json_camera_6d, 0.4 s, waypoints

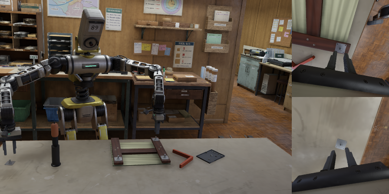R -687 277 1386, -7 96 28, -87 8 -49, 30. L 68 210 1694, -6 96 28, -18 -29 94, 22. Base. Camera 1515, 6 -96 -28
{"right": {"position": [-0.687, 0.277, 1.386], "rotation": [0.491, 0.271, -0.828, -0.869, 0.081, -0.488], "gripper": 0.030}, "left": {"position": [0.068, 0.210, 1.694], "rotation": [-0.982, -0.006, -0.189, -0.180, -0.288, 0.941], "gripper": 0.022}, "base": [0.000, 0.000, 0.000]}

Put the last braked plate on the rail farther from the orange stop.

{"right": {"position": [-0.689, 0.316, 1.391], "rotation": [0.498, 0.271, -0.824, -0.865, 0.085, -0.495], "gripper": 0.030}, "left": {"position": [0.068, 0.210, 1.694], "rotation": [-0.982, -0.006, -0.189, -0.179, -0.289, 0.940], "gripper": 0.022}, "base": [0.000, 0.000, 0.000]}
